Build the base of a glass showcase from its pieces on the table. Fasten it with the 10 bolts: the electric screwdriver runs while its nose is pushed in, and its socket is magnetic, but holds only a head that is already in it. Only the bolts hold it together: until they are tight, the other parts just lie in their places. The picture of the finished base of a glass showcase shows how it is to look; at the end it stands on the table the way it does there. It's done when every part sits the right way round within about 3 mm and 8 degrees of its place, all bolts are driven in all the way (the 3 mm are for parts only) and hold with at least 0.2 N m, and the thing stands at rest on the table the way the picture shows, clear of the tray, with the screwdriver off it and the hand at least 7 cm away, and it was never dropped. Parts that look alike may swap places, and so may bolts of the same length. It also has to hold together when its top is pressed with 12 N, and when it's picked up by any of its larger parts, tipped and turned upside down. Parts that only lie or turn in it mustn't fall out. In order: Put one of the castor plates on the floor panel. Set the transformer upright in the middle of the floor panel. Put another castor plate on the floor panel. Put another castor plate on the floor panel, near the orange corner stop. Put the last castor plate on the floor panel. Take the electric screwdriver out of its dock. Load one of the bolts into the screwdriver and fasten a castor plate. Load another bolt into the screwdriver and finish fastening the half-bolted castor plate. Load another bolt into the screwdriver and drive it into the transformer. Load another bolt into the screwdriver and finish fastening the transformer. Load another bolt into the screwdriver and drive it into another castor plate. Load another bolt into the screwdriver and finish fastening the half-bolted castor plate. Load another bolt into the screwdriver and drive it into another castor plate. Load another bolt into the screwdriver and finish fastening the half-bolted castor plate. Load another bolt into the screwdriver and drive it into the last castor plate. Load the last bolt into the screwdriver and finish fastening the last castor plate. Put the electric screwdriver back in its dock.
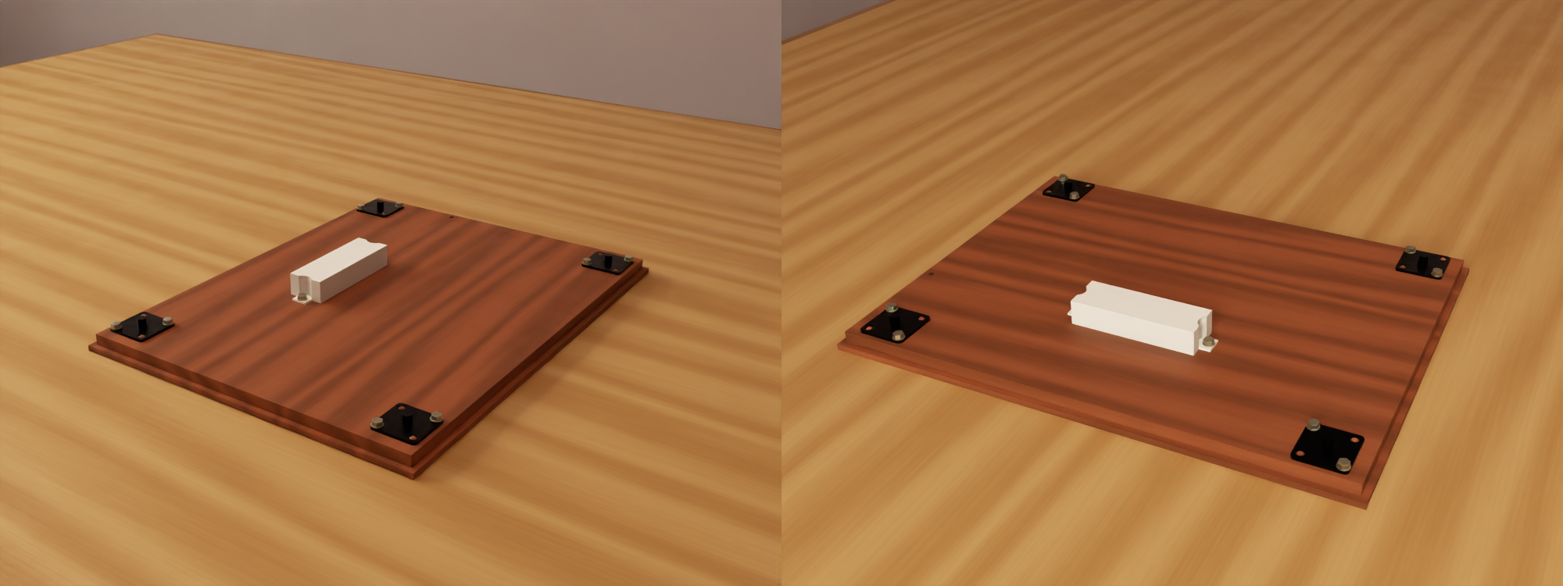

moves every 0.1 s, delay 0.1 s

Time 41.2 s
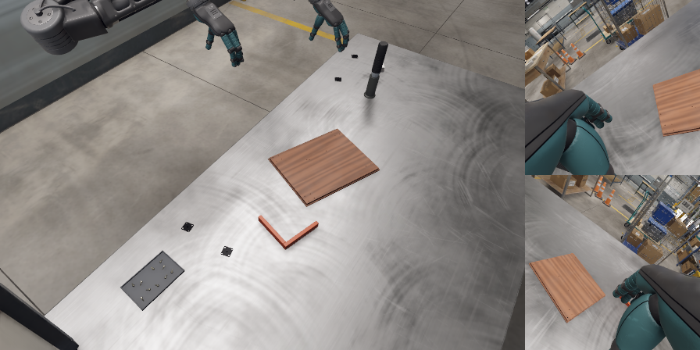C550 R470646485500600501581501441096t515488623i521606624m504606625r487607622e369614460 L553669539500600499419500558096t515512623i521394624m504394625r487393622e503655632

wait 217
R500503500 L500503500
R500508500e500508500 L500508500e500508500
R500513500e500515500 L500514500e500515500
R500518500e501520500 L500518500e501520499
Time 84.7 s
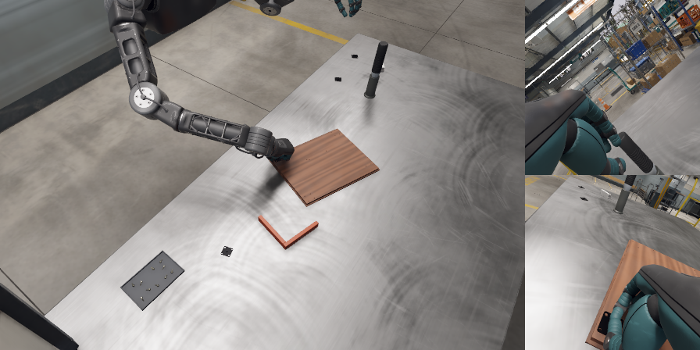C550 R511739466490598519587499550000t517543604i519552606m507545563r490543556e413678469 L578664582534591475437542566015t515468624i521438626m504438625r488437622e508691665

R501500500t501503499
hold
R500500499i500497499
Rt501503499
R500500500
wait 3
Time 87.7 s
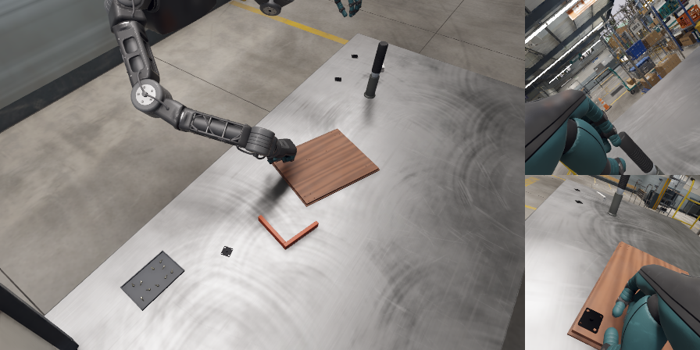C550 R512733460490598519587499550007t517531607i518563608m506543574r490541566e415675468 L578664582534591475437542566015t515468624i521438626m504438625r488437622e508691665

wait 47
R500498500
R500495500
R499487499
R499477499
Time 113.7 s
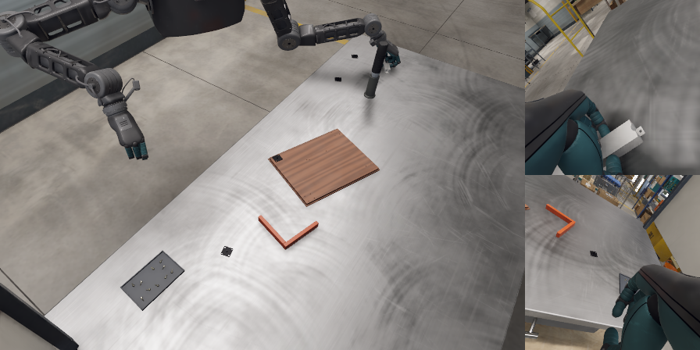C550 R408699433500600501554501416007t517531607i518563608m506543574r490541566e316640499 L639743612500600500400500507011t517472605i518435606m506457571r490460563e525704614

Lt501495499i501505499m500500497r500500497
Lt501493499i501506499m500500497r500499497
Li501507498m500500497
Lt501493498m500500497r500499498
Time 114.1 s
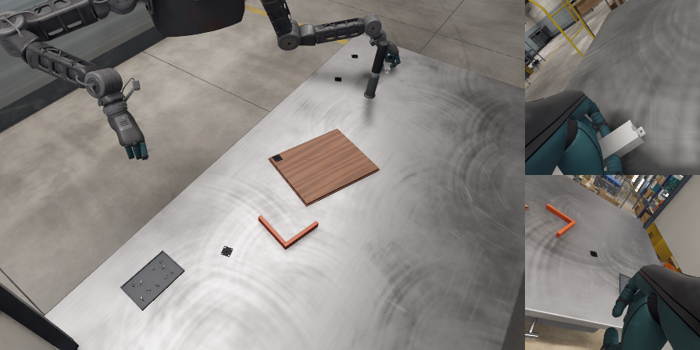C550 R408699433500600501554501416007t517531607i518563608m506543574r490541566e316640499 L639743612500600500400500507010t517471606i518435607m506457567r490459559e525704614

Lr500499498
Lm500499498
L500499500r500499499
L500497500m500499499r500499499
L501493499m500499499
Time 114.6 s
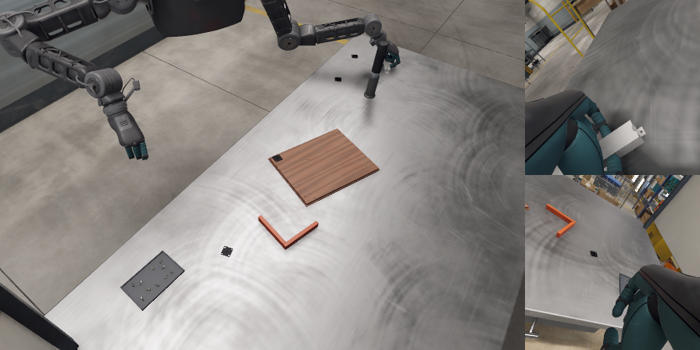C550 R408699433500600501554501416007t517531607i518563608m506543574r490541566e316640499 L639742612500600500400500507011t517471606i518435607m506456564r490458556e525704614

L502489499
L502485499
L501486500t500493497
hold
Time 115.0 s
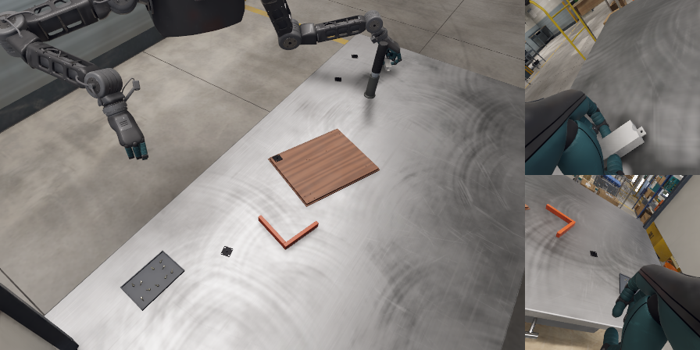C550 R408699433500600501554501416007t517531607i518563608m506543574r490541566e316640499 L640738612500600500400500507011t518471606i518435607m506455563r490457556e526703615

hold
hold
hold
hold
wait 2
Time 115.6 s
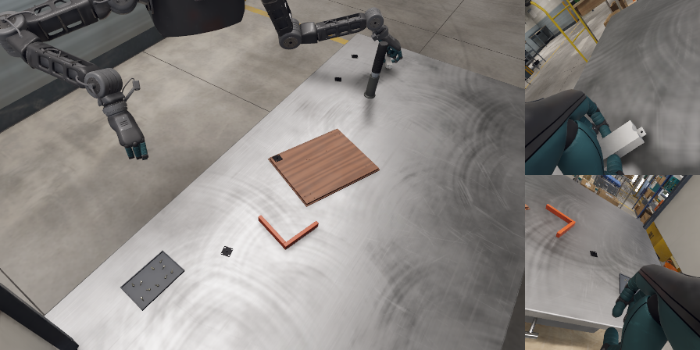C550 R408699433500600501554501416007t517531607i518563608m506543574r490541566e316640499 L640737612500600500400500507011t517471606i518435607m506455563r490457556e527703615

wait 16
Li501507497
hold
hold
Le500497509
L500499500e499492522
Le499487531
Le500484532
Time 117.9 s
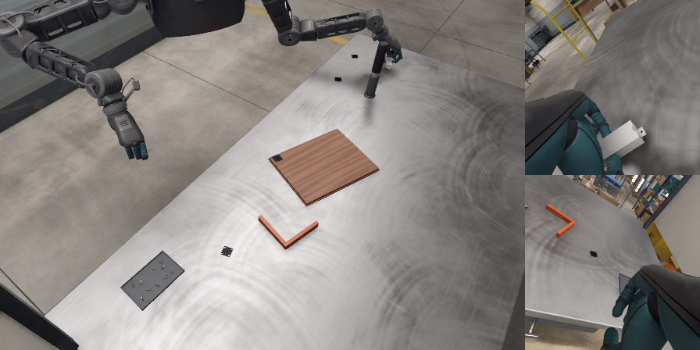C550 R408699433500600501554501416007t517531607i518563608m506543574r490541566e316640499 L640736612500600500400500507011t517471606i518435607m506455563r490457556e526702619

Le501482531
Le502480529
Le503478528
Le504481522
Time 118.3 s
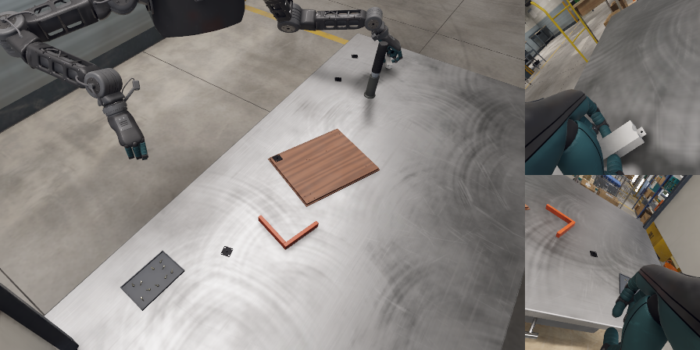C550 R408698433500600501554501416007t517531607i518563608m506543574r490541566e316640499 L640736612500600500400500507011t517471606i518435607m506455563r490457556e527694632

hold
hold
L500500499499500500500
hold
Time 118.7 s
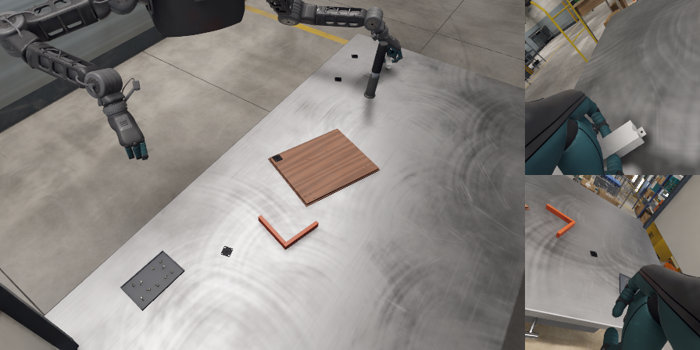C550 R408699433500600501554501416007t517531607i518563608m506543574r490541566e316640499 L640736612500600500400500507011t517471606i518435607m506455563r490457556e528689638

hold
L500500500i501508497
hold
hold
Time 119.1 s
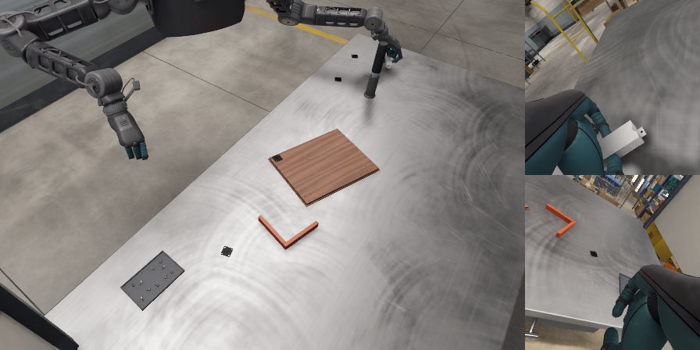C550 R408699433500600501554501416007t517531607i518563608m506543574r490541566e316640499 L640736612500600499400500507011t517471606i518435607m506455563r490457556e528689638

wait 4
L499499499
L496498498500502500500
L490498495500504500500
L482498491500506500500
L474498486500508500500
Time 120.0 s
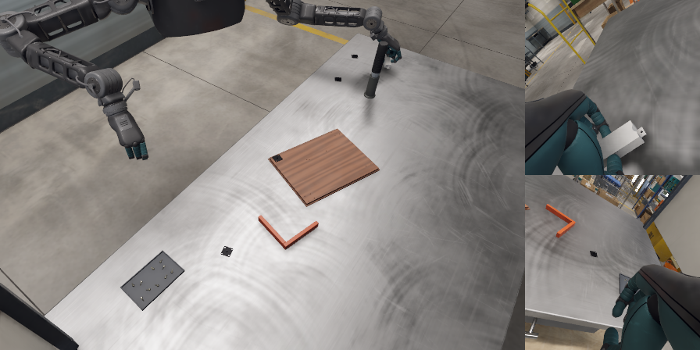C550 R408699433500600501554501416007t517531607i518563608m506543574r490541566e316640499 L638736611500600499400500510011t517471606i518435607m506455563r490457556e526689639

L466499483500510500500i501508496e475498512
L461499481500512500500
L460498479500513500500
L461498476500513501500
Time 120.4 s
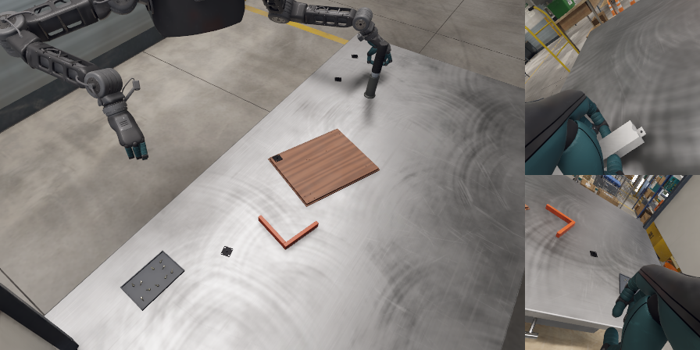C550 R408698433500600501554501416007t517531607i518563608m506543574r490541566e316640499 L624735604501600500403501523011t517471606i518435607m506455563r490457556e516689643

L463499474500512501500
L464499473499512501500
L464499472499512500500
L464500472500511500500
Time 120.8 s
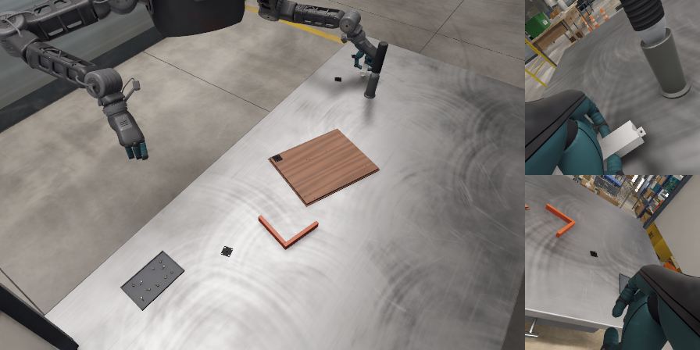C550 R408699433500600501554501416007t517531607i518563608m506543574r490541566e316640499 L608734593500600499409500541011t517471606i518435607m506455563r490457556e506688646

L465500470500511501500
L467499469500511501500
L467497468500510500500t500493498
L468496466499510500500
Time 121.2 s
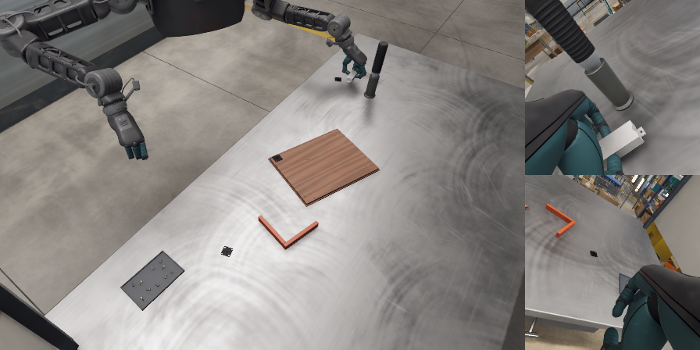C550 R408699433500600501554501416007t517531607i518563608m506543574r490541566e316640499 L593734580500600500416500555011t517471606i518435607m506455563r490457556e500687647

L470497463499510501500
L473499462500509501500
L475499461500509500500t500493497
L474500462500508500500
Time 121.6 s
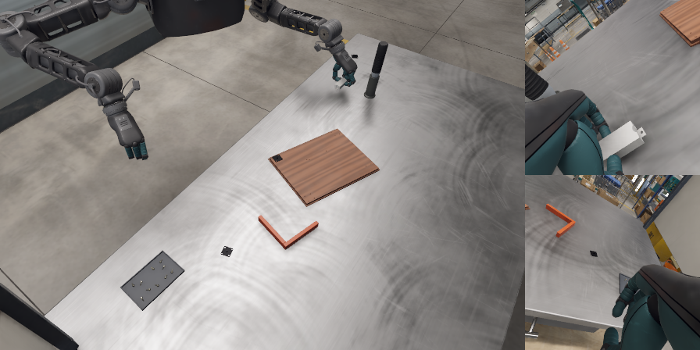C550 R408699433500600501554501416007t517531607i518563608m506543574r490541566e316640499 L581733565500600500425500566011t517471607i518436607m506455563r490457556e499689645

L474501463500508500500
L475501463499508500500
L477500462499507501500
L479500460500506501500
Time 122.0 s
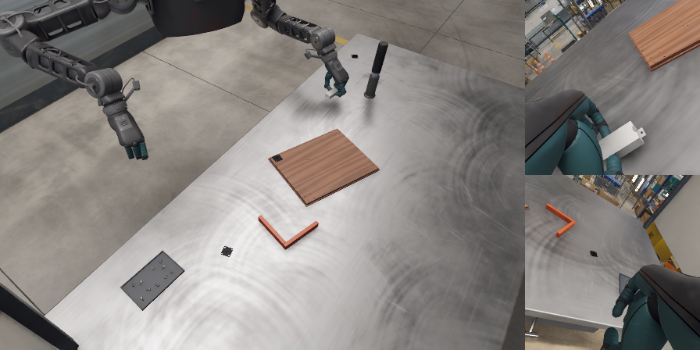C550 R408699433500600501554501416007t517531607i518563608m506543574r490541566e316640499 L570733549500600499433500575011t517471607i518435607m506455563r490457556e500693640

L481501458500506500500
L483502457500506500500
L483502458500505500500
L484502458500504500500
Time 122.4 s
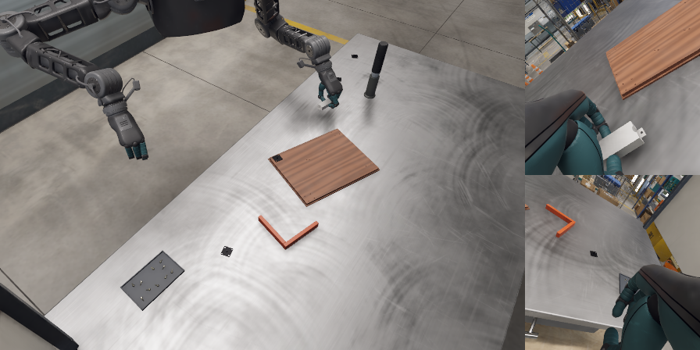C550 R408699433500600501554501416007t517531607i518563608m506543574r490541566e316640499 L561734532500600499440500580011t517471607i518435607m506455563r490457556e506700631

L484501457499504500500
L486501455499504500500
L489501456500503500500
L492501456500503500500
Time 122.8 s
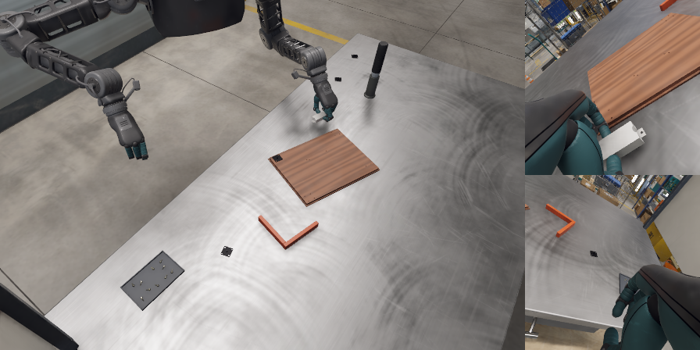C550 R408699433500600501554501416007t517531607i518563608m506543574r490541566e316640499 L555735513500600499445501584011t517471607i518435607m506455563r490457556e510707617

L493500457
L493500457500502500500e514505463
L494500455e523501464
L497501456500501500500
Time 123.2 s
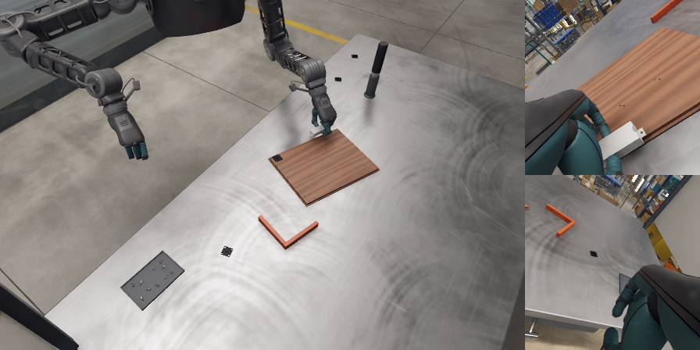C550 R408699433500600501554501416007t517531607i518563608m506543574r490541566e316640499 L551735495500600500448500585011t517471607i518435607m506455563r490457556e515710600

L499502460499501500500
L498502468
L498502478
L498501487
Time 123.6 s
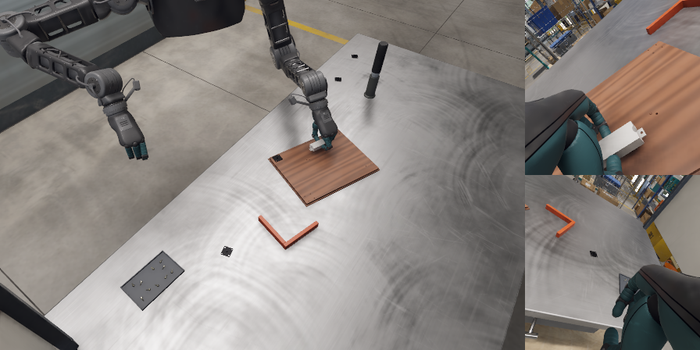C550 R408698433500600501554501416007t517531607i518563608m506543574r490541566e316640499 L550736478500600500449500586011t517471607i518435607m506455563r490457556e520710585

hold
L500500499
hold
hold
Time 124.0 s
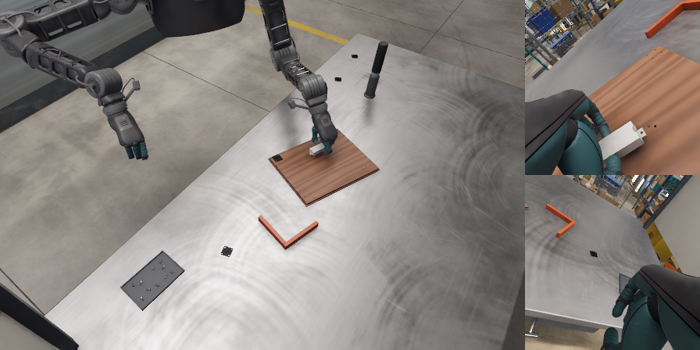C550 R408699433500600501554501416007t517531607i518563608m506543574r490541566e316640499 L550736475500600499449501586011t517471607i518435607m506455563r490457556e520710582

hold
hold
L500500500
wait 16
L499500498e504499499
L497501496e507498498
L495503494e507498497
L492504492500499500500e505498495
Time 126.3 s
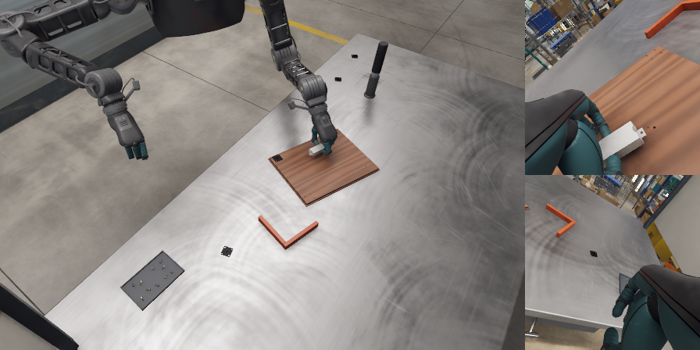C550 R408699433500600501554501416007t517531607i518563608m506543574r490541566e316640499 L550736474500600499449501586011t517471607i518435607m506455563r490457556e521709582

L493504493
L497504496
L499505499
L500504500
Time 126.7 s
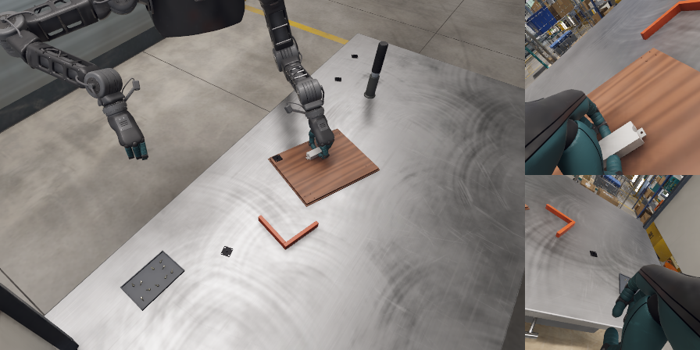C550 R408698433500600501554501416007t517531607i518563608m506543574r490541566e316640499 L547738471500600499448501586011t517471607i518435607m506455563r490457556e522709581

L500504500
L500503499
hold
hold
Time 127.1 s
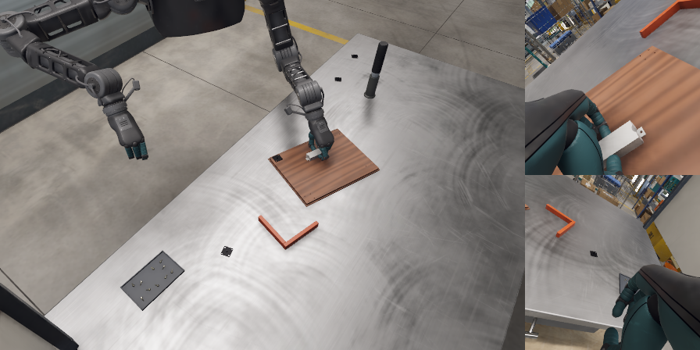C550 R408698433500600501554501416007t517531607i518563608m506543574r490541566e316640499 L547740471500600499448501586011t517471606i518436607m506455563r490457556e522709581

Lt501492497i501507498
hold
hold
L500501500t501492497
